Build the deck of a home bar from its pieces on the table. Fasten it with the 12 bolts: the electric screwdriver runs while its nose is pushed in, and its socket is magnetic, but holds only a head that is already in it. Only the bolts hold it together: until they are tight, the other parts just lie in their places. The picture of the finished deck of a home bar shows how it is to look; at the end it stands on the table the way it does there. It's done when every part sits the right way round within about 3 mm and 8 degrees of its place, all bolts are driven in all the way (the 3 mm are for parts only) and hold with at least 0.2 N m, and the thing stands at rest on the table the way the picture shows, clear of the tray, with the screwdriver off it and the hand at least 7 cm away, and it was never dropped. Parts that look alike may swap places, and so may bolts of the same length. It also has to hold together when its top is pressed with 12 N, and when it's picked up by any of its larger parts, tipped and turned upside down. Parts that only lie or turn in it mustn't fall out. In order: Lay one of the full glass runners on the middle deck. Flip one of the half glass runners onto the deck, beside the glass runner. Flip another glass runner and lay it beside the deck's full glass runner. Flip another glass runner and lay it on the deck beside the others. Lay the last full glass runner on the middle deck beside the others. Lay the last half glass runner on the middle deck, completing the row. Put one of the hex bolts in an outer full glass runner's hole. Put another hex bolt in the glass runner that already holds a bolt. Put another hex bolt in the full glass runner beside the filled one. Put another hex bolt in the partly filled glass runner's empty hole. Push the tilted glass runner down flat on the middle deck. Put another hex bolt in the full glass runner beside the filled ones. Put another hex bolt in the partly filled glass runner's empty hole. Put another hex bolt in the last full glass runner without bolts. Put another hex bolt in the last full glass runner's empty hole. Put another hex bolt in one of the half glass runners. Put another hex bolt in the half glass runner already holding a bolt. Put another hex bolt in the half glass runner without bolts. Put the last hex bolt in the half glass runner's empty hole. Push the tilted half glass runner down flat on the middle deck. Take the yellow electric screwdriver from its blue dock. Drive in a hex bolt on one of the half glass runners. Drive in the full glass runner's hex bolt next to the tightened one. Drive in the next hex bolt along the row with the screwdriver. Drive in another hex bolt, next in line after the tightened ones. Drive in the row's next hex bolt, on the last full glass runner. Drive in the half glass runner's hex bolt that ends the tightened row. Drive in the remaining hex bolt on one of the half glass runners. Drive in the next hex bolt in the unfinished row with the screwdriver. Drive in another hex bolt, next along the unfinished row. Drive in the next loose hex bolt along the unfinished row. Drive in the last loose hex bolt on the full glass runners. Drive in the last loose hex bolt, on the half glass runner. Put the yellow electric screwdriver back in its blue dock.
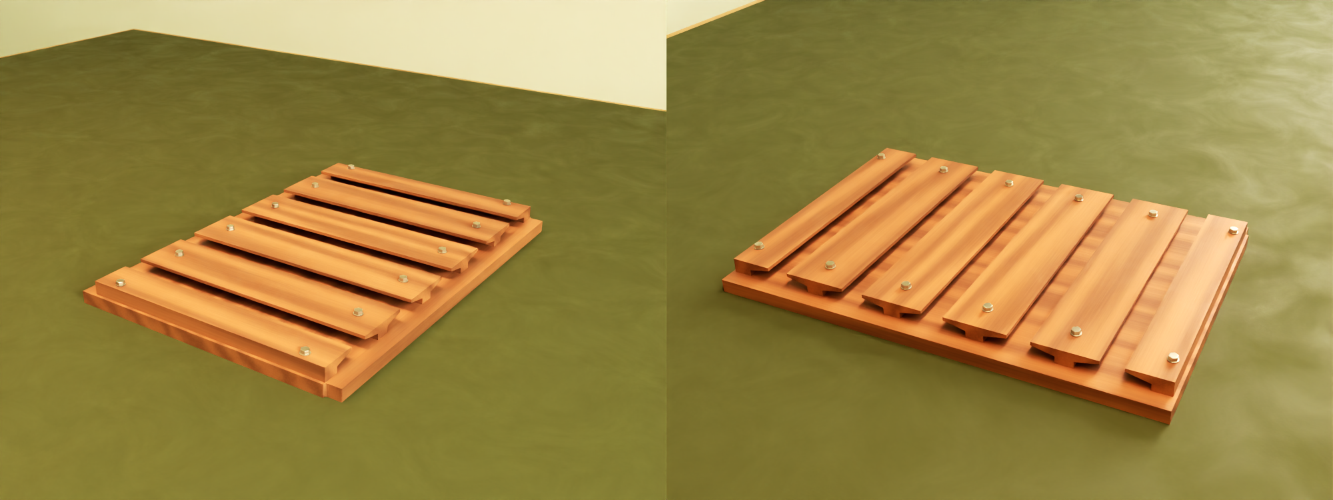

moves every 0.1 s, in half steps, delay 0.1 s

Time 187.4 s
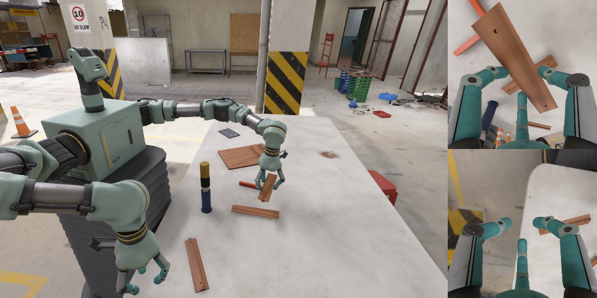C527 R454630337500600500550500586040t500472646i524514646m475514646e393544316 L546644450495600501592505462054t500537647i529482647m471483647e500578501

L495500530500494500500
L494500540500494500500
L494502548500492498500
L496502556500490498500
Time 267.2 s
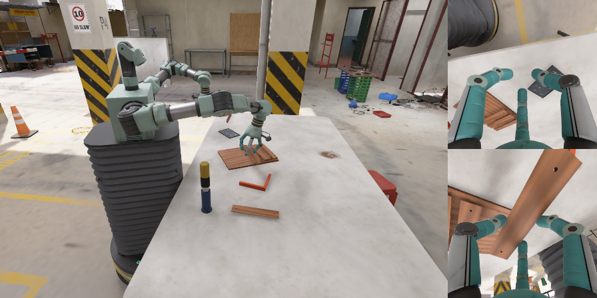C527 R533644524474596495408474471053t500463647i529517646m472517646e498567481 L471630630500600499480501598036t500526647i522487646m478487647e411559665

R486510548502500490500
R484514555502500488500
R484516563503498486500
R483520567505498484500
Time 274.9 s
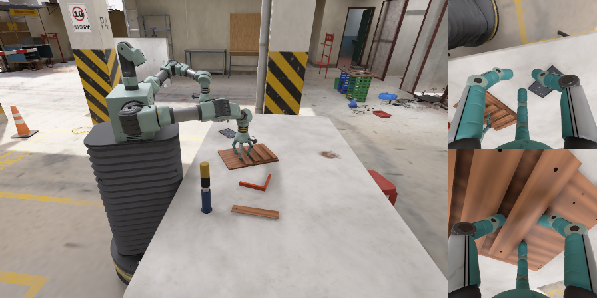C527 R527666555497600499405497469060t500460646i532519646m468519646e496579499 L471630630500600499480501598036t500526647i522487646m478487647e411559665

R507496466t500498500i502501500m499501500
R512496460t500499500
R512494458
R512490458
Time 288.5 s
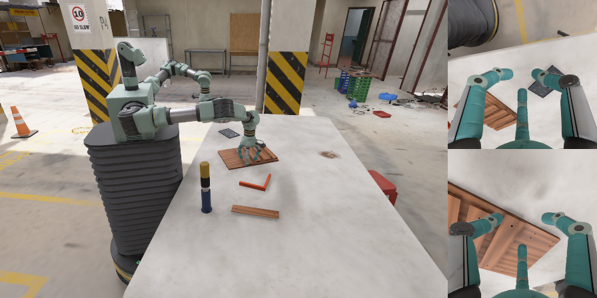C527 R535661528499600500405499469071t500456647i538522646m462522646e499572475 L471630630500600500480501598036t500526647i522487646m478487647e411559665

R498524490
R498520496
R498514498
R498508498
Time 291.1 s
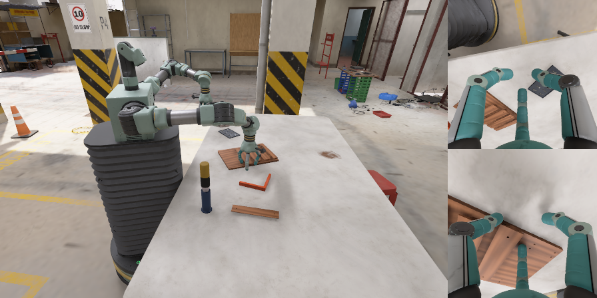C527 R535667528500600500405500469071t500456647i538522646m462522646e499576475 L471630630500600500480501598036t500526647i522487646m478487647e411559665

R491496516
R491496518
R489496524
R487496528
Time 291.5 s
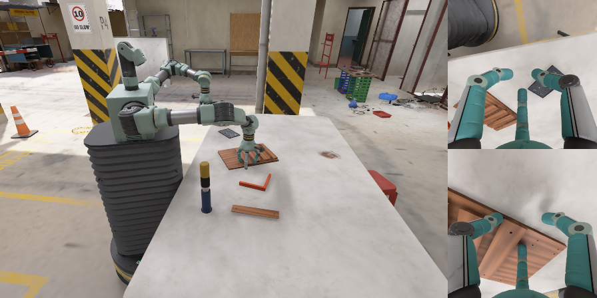C527 R534666530500600500405500469071t500456647i538522646m462522646e499576477 L471630630500600500480501598036t500526647i522487646m478487647e411559665

R487496532
R487496534
R487498536
R487498536
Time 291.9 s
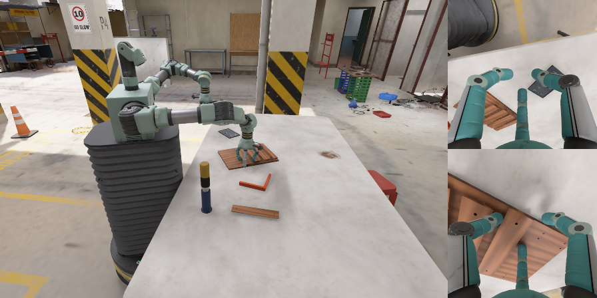C527 R532666536500600500405500469071t500456647i538522646m462522646e499576480 L471630630500600499480501598036t500526647i522487646m478487647e411559665

R487498536
R485498533
R485498533
R485498533
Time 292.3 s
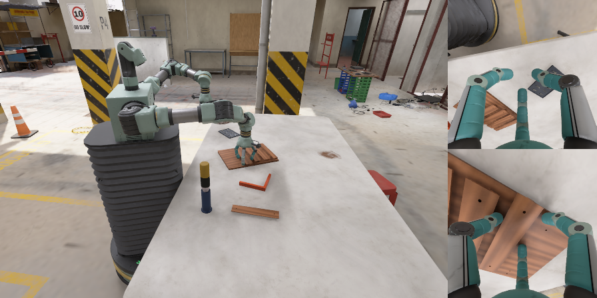C527 R531666541500600500405500470071t500456647i538522646m462522646e499577485 L471630630500600499480501598036t500526647i522487646m478487647e411559665

R487498534
R487498534
R487498534
R487498532
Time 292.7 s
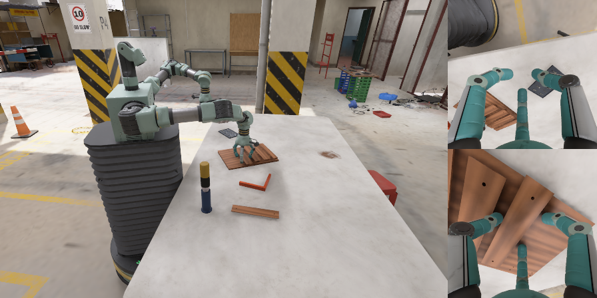C527 R529666547500600500405500470071t500456647i538522646m462522646e498577489 L471630630500600500480501598036t500526647i522487646m478487647e411559665

R487498530
R489496526
R491496518
hold
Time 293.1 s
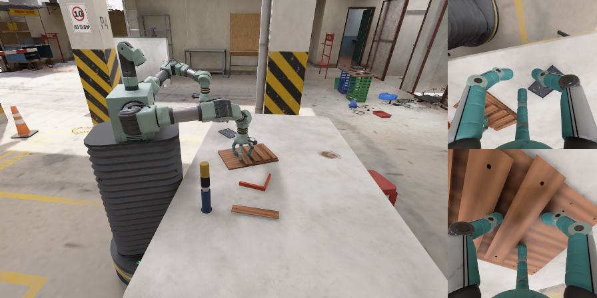C527 R527667551500600500405500470071t500456647i538522646m462522646e497578494 L471630630500600499480501598036t500526647i522487646m478487647e411559665

hold
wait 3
Rt500502500i499499500m501499500
R500498498502500498500t500503500i496498500m504498500
R500500500t500505499i494497499m506497499
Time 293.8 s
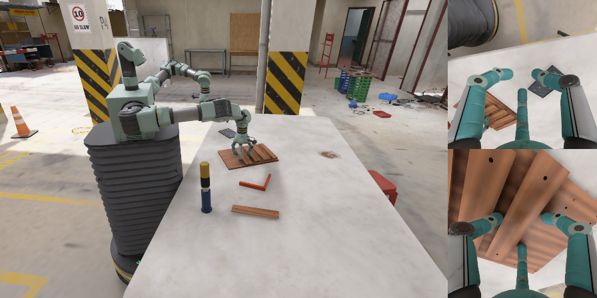C527 R527666552500600500405500470070t500457647i537521646m463521646e497578495 L471630630500600500480501598036t500526647i522487646m478487647e411559665

R502500500t500505499i493496499m507496499
R504500500t500506499i494496499m506497499
Rt500499501i502501501m498501501
Rt500498501
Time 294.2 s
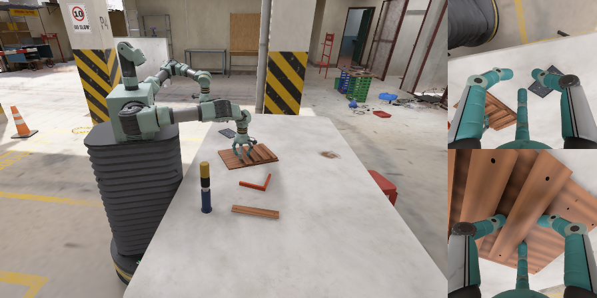C527 R528667553500600501405501470056t500462646i530518646m470518645e497579495 L471630630500600500480501598036t500526647i522487646m478487647e411559665

R500498498
hold
Ri504502501
hold
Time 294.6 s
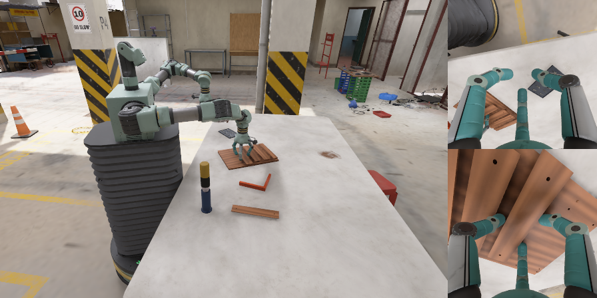C527 R528667553500600501405501469062t500460647i533519646m466520646e497579495 L471630630500600499480501598036t500526647i522487646m478487647e411559665

hold
Rt500509500i494496500m507496500
Rt500502500i498499500m502499500
Rt500505499i493496499m507496499
Rt500505498i493496498m506496498
Rm506496499
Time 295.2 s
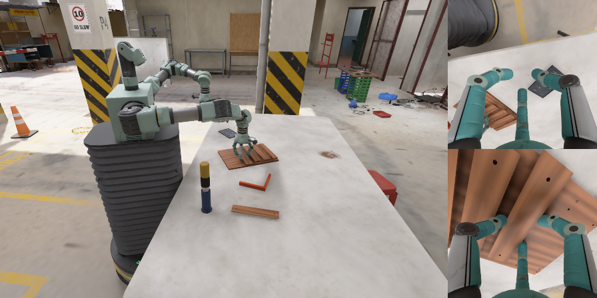C527 R528667553500600501405501469051t500465646i528517646m472517646e497579495 L471630630500600500480501598036t500526647i522487646m478487647e411559665

Rt500505499i495497499m504497499
hold
Rt500505500i498497500m503497500
Ri498497500
Rt500505499
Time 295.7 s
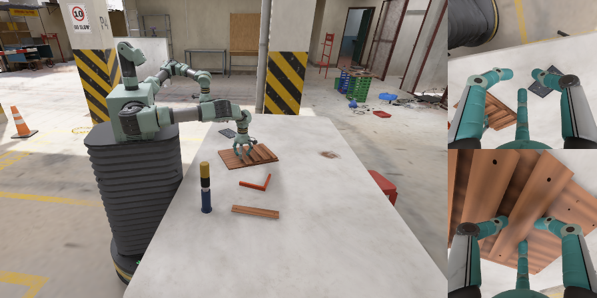C527 R528667553501600501405501470045t500467646i524516645m475516645e497579495 L471630630500600500480501598036t500526647i522487646m478487647e411559665

Rm502497499
hold
R498496498
R498494498
R498490498
R498488498
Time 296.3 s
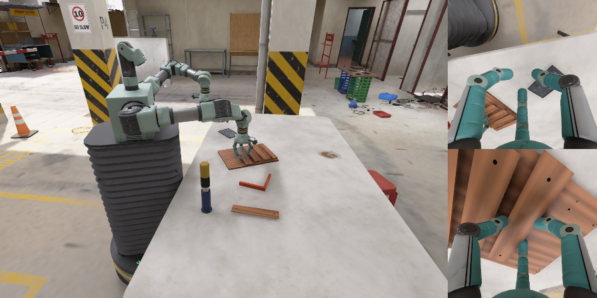C527 R528667553501600501405501470044t500467646i524515646m476516646e497579495 L471630630500600499480501598036t500526647i522487646m478487647e411559665

R498488498m501496499
R498488498
hold
Ri499497499
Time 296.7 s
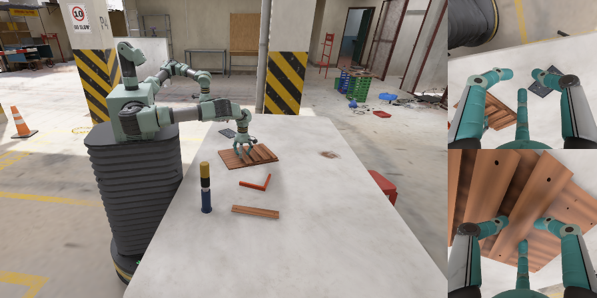C527 R528665553501600501405501469044t500467646i524515646m476516646e497578495 L471630630500600500480501598036t500526647i522487646m478487647e411559665

hold
Ri499496499
hold
hold
hold
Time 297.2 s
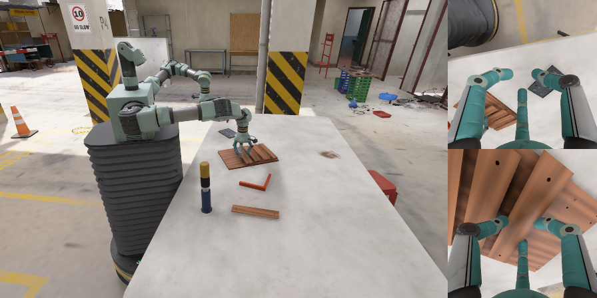C527 R528665553500600501405501470044t500466646i524515645m476515645e497578495 L471630630500600499480501598036t500526647i522487646m478487647e411559665

Rm500497500
R496494498
R496488498m500496499
R496474498m501496499
R498460498
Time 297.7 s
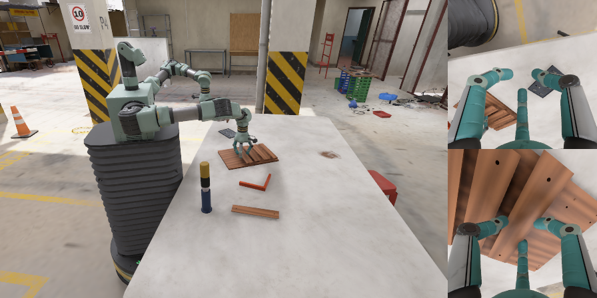C527 R528664553501600501405501470044t500466646i524515645m475515646e497577495 L471630630500600499480501598036t500526647i522487646m478487647e411559665

R498442498500500502500
R498428498
R498424498
R498426498
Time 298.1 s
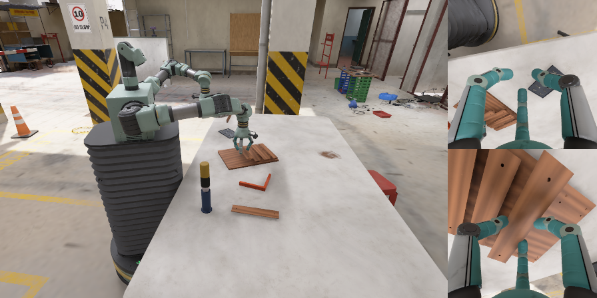C527 R528656553500600501405500470044t500466646i524515645m475515646e497573494 L471630630500600499480501598036t500526647i522487646m478487647e411559665

R496440498
R496454498
R496472496
Rm500497500
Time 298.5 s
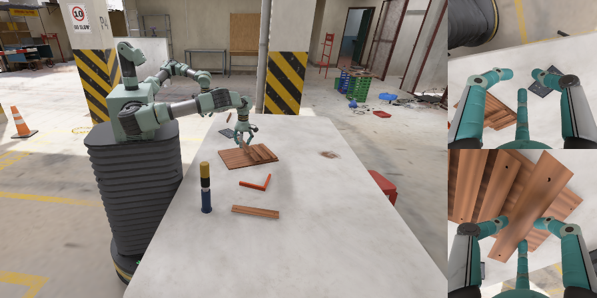C527 R528648553500600501405500470044t500466646i524515645m475515646e496567493 L471630630500600499480501598036t500526647i522487646m478487647e411559665

hold
Ri500496500
R498496498
hold
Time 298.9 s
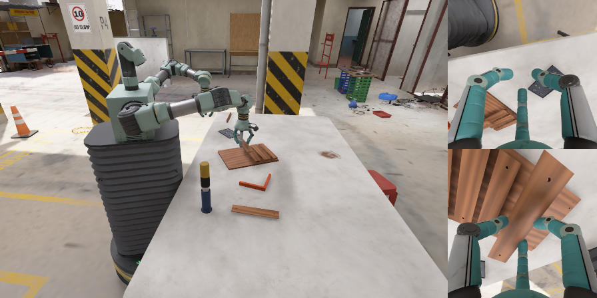C527 R528647553499600501405500470045t500466646i524515646m475515646e496565493 L471630630500600499480501598036t500526647i522487646m478487647e411559665

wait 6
Rm500496499
hold
hold
hold
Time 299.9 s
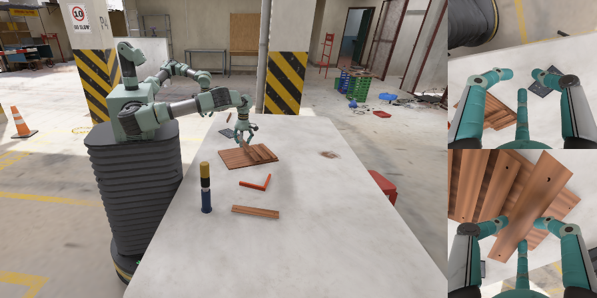C527 R528646553500600501405500470045t500466646i524515646m475515646e496565493 L471630630500600499480501598036t500526647i522487646m478487647e411559665

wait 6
Ri500496499m500497500
hold
hold
hold
hold
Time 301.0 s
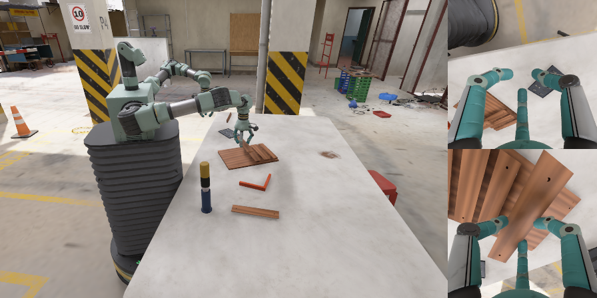C527 R528647553500600501405500470045t500466646i524515646m475515646e496565493 L471630630500600499480501598036t500526647i522487646m478487647e411559665

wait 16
R496498498
R496504502500500498500
R496512506
R496522510
R496534512
R496544512500500498500
